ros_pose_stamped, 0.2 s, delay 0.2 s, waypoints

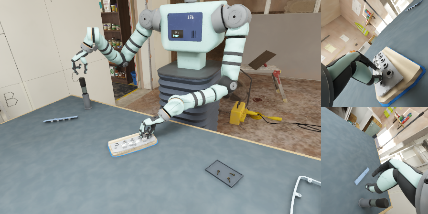R 401 -445 277, 0 0 -100, 76 -65 0, 15, tips 13 20 104, 13 59 105, 5 36 62. L 446 -20 36, 32 -20 -93, -77 52 -37, 9, tips 13 -25 104, 13 -55 105, 6 -38 54. Base. Camera 1032 449 549, -75 -49 -44, -52 85 -4
right_pose: {position: {x: 0.4013, y: -0.4453, z: 0.2766}, orientation: {x: -0.908, y: -0.420, z: 0.001, w: 0.001}}
right_gripper: {position: 0.0148}
right_thumb: {thumb_x: 0.0128, thumb_y: 0.0201, thumb_z: 0.1044}
right_index: {index_x: 0.0131, index_y: 0.0585, index_z: 0.1051}
right_middle: {middle_x: 0.0048, middle_y: 0.0365, middle_z: 0.0625}
left_pose: {position: {x: 0.4463, y: -0.0200, z: 0.0356}, orientation: {x: -0.463, y: 0.865, z: -0.166, w: 0.093}}
left_gripper: {position: 0.0086}
left_thumb: {thumb_x: 0.0126, thumb_y: -0.0250, thumb_z: 0.1042}
left_index: {index_x: 0.0126, index_y: -0.0547, index_z: 0.1049}
left_middle: {middle_x: 0.0057, middle_y: -0.0378, middle_z: 0.0538}
base: {forward: 0.0000, left: 0.0000, turn_left: 0.000}

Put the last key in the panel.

right_pose: {position: {x: 0.4012, y: -0.4453, z: 0.2767}, orientation: {x: -0.906, y: -0.423, z: 0.002, w: 0.003}}
right_gripper: {position: 0.0147}
right_thumb: {thumb_x: 0.0121, thumb_y: 0.0202, thumb_z: 0.1044}
right_index: {index_x: 0.0130, index_y: 0.0578, index_z: 0.1051}
right_middle: {middle_x: 0.0047, middle_y: 0.0366, middle_z: 0.0627}
left_pose: {position: {x: 0.4460, y: -0.0196, z: 0.0354}, orientation: {x: -0.463, y: 0.874, z: -0.129, w: 0.072}}
left_gripper: {position: 0.0000}
left_thumb: {thumb_x: 0.0130, thumb_y: -0.0306, thumb_z: 0.1034}
left_index: {index_x: 0.0136, index_y: -0.0495, index_z: 0.1037}
base: {forward: 0.0001, left: -0.0009, turn_left: 0.000}
